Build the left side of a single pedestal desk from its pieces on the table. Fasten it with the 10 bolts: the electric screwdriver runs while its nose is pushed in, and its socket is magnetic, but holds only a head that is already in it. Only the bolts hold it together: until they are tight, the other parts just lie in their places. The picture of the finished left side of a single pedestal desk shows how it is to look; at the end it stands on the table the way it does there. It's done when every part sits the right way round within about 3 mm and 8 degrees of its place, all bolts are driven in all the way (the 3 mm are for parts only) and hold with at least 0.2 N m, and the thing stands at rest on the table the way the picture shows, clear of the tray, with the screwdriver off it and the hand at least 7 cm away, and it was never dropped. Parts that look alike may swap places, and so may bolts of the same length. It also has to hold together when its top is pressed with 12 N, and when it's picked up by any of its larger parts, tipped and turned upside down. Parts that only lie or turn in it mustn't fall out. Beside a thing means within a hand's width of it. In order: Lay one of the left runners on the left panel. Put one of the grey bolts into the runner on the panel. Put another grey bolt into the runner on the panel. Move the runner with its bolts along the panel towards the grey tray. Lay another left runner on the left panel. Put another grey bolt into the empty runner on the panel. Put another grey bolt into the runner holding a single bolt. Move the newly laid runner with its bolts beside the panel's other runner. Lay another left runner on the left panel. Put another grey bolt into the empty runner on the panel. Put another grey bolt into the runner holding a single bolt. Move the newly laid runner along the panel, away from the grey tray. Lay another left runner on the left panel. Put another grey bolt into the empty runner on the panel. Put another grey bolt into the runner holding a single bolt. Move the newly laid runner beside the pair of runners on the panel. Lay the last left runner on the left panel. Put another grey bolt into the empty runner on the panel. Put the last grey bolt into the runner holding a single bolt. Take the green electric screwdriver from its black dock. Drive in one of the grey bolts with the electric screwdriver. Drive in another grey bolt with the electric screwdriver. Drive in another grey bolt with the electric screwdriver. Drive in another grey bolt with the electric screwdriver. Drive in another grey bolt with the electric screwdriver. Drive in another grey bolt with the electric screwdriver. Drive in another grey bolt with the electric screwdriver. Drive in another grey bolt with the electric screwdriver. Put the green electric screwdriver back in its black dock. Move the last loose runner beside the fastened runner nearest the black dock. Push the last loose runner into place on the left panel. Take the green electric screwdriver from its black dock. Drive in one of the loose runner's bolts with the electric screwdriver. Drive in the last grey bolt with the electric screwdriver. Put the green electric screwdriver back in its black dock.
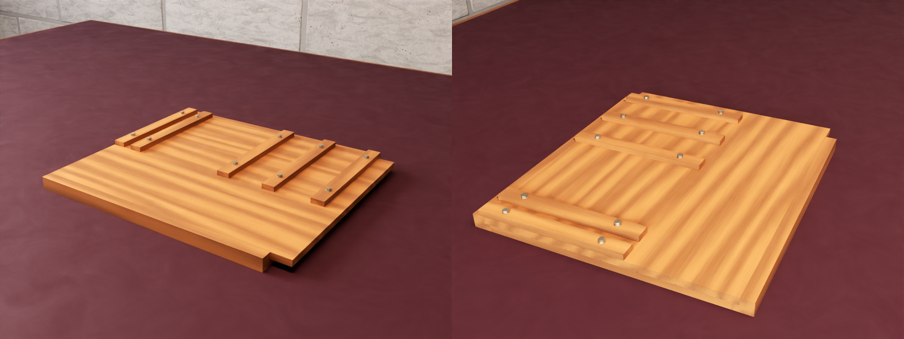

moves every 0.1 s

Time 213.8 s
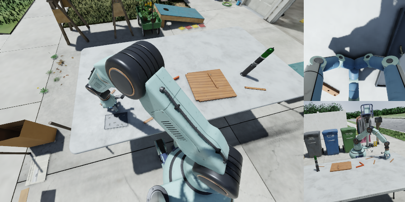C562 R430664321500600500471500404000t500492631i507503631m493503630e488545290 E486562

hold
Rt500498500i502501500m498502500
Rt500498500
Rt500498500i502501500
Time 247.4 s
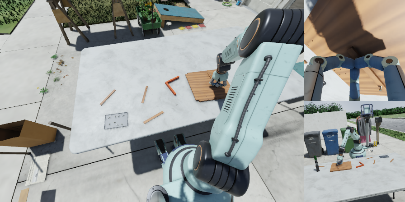C562 R621656366536593502448518583000t500493632i507504632m493504632e569538309 E486562

R500498500
R500497500
hold
hold
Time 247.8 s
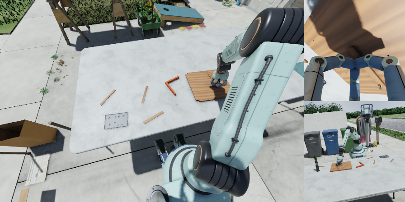C562 R621655366536593502448518583000t500493632i507504633m493505632e569537309 E486562

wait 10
R500500501
hold
hold
hold
hold
hold
hold
hold
hold
Rm501499499
hold
hold
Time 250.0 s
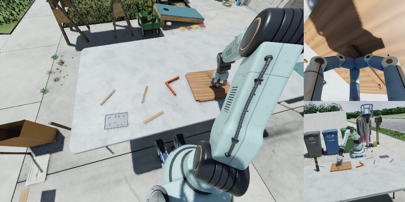C562 R621655366536593502448518583000t500493632i507504633m493505632e569537309 E486562

hold
R501501500
R501502500
R500503500
hold
